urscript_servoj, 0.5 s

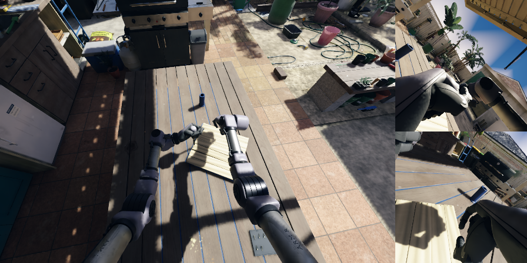R joints 42 -8 46 11 -55 -29, 684 -134 828, 0 1 -100, 87 49 0, 6, tips 15 32 108, 22 61 110, 5 44 74, -11 40 66, -27 38 59. L joints 31 -4 56 96 -72 -6, 571 -36 966, -35 -93 11, -94 35 -7, 0, tips 36 -60 104, 21 -35 71, 5 -34 70, -10 -31 65, -26 -32 58. Torso joints 572. Base. Head 0 60. Camera 227 0 1588, 50 0 -87, 0 -100 0
servoj([0.7289, -0.1444, 0.8088, 0.1902, -0.9623, -0.5104]) # right
rq_move(240) # right
set_thumb([0.015, 0.032, 0.108]) # right
set_index([0.022, 0.061, 0.110]) # right
set_middle([0.005, 0.044, 0.074]) # right
set_ring([-0.011, 0.040, 0.066]) # right
set_little([-0.027, 0.038, 0.059]) # right
servoj([0.5354, -0.0632, 0.9709, 1.6790, -1.2594, -0.1038]) # left
rq_move(255) # left
set_thumb([0.036, -0.060, 0.104]) # left
set_index([0.021, -0.035, 0.071]) # left
set_middle([0.005, -0.034, 0.070]) # left
set_ring([-0.010, -0.031, 0.065]) # left
set_little([-0.026, -0.032, 0.058]) # left
set_torso([0.572])
set_base([0.000, 0.000, 0.0000])
set_head([-0.0015, 1.0478])

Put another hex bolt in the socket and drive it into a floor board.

servoj([0.7302, -0.1443, 0.8066, 0.1906, -0.9617, -0.5109]) # right
set_thumb([0.015, 0.032, 0.109]) # right
set_ring([-0.011, 0.040, 0.065]) # right
servoj([0.5321, -0.0597, 0.9730, 1.6802, -1.2631, -0.1081]) # left
set_thumb([0.035, -0.064, 0.103]) # left
set_index([0.022, -0.044, 0.056]) # left
set_middle([0.006, -0.043, 0.057]) # left
set_ring([-0.011, -0.044, 0.056]) # left
set_little([-0.027, -0.041, 0.049]) # left
set_base([0.000, 0.000, -0.0001])
